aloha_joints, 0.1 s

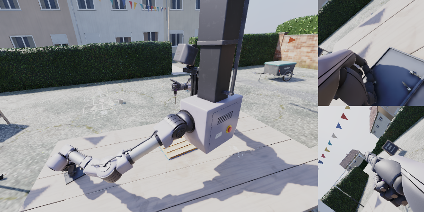R joints 41 31 97 110 -69 47, 571 -195 350, -30 95 5, 95 29 7, 0, tips 65 96 80, 21 35 64, 5 31 58, -11 29 54, -27 37 67. L joints 11 68 64 89 -62 -43, 442 708 -2, 0 0 -100, -98 21 0, 0, tips 16 -40 106, 21 -52 107, 5 -44 64, -12 -42 57, -27 -39 52. Torso joints 288. Base. Camera -426 608 734, 76 -50 -41, -56 -82 -5
[0.198, 1.179, 1.110, 1.556, -1.075, -0.743, 0.00, 0.016, -0.040, 0.106, 0.021, -0.052, 0.107, 0.005, -0.044, 0.064, -0.012, -0.042, 0.057, -0.027, -0.039, 0.052, 0.715, 0.550, 1.700, 1.912, -1.207, 0.825, 0.00, 0.065, 0.096, 0.080, 0.021, 0.035, 0.064, 0.005, 0.031, 0.058, -0.011, 0.029, 0.054, -0.027, 0.037, 0.067, 0.288, 0.000, 0.000, 0.000]

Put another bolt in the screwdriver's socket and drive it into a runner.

[0.192, 1.178, 1.113, 1.556, -1.071, -0.742, 0.00, 0.016, -0.041, 0.107, 0.021, -0.051, 0.107, 0.005, -0.045, 0.063, -0.012, -0.042, 0.057, -0.027, -0.039, 0.051, 0.718, 0.551, 1.701, 1.910, -1.210, 0.826, 0.00, 0.064, 0.096, 0.080, 0.021, 0.037, 0.061, 0.005, 0.036, 0.056, -0.011, 0.030, 0.052, -0.027, 0.038, 0.065, 0.288, 0.000, 0.000, 0.000]
